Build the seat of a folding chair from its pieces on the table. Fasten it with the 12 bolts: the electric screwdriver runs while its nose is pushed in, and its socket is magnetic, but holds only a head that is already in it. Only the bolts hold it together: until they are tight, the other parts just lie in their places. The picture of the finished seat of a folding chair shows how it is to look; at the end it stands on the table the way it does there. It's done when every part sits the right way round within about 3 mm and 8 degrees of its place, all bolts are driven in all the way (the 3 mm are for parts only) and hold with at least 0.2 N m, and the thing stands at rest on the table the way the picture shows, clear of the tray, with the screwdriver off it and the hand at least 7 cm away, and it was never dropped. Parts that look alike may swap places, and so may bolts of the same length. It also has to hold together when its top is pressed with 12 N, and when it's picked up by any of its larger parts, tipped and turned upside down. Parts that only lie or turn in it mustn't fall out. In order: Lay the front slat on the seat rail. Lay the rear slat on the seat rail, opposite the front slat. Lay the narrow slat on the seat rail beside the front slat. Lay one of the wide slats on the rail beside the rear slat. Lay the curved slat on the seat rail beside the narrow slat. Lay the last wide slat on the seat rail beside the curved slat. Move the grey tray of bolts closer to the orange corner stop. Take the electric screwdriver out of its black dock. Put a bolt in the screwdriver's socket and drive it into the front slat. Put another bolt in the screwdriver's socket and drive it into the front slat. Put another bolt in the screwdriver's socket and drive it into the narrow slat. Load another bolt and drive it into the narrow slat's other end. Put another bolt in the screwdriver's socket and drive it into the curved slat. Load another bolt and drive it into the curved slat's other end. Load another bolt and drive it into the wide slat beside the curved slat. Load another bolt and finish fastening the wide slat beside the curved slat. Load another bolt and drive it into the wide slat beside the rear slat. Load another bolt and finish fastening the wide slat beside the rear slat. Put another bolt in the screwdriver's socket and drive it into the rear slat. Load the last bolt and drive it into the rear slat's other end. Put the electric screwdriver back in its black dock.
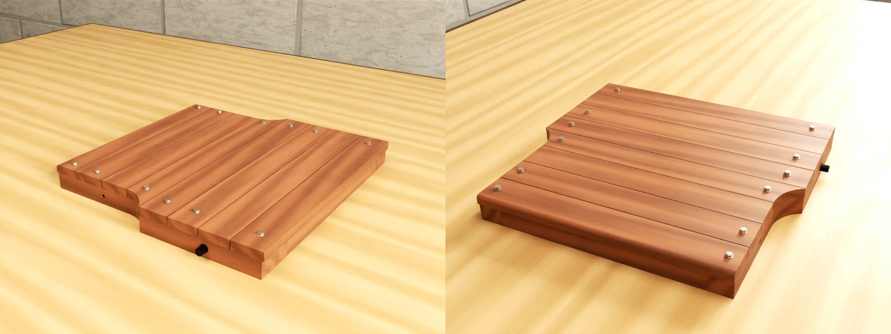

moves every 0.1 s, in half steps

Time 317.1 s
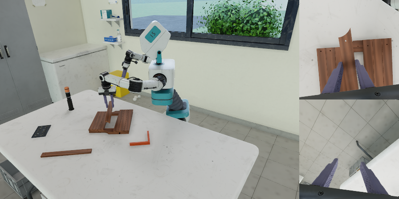C526 R420690756465594504488500401066e479657812 L410700618500600509600500505035e468634565

L506540456480512501500e498522494
L506528470486510499500
L501514482492506500500
L500504492
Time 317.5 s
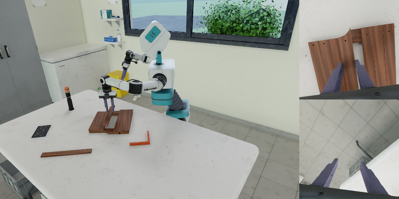C526 R420690756465594504488500401066e479657812 L410706612500600500600500499035e468637564

hold
hold
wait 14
L500504500500500502500
L500514500500500504500
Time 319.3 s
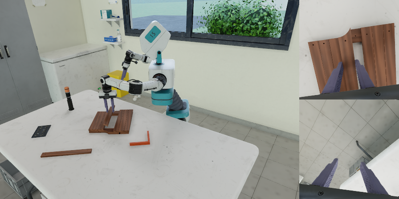C526 R420690756465594504488500401066e479657812 L411706612500600500600500499035e468637564

L502524500500500506500
L500532500501500510500
L500532500501500510500
L500528502500500506500
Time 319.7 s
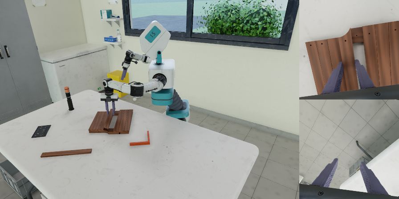C526 R420690756465594504488500401066e479657812 L411712612494600501600506499035e471640562

L500522502
L498514500500500502500
L496506500
L494502500
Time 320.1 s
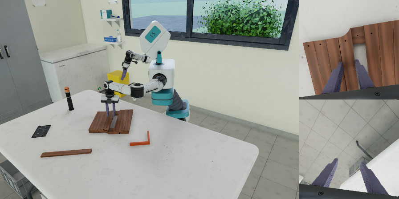C526 R420690756465594504488500401066e479657812 L410716612492600501600508499035e470641561

L494500502500500502500
L498500502500500506500
L498500500499500510500
L498500500500500508500
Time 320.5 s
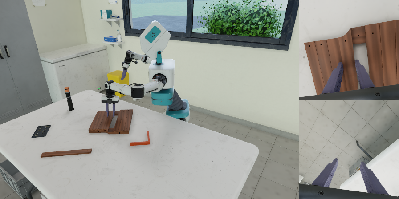C526 R420690756465594504488500401066e479657812 L410716613488599500599512499035e472642561

hold
hold
hold
L498500500502500502500
hold
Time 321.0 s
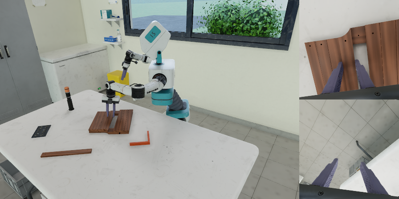C526 R420690756465594504488500401066e479657812 L410716613487599500599513499035e472643560

hold
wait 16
L500498500
hold
hold
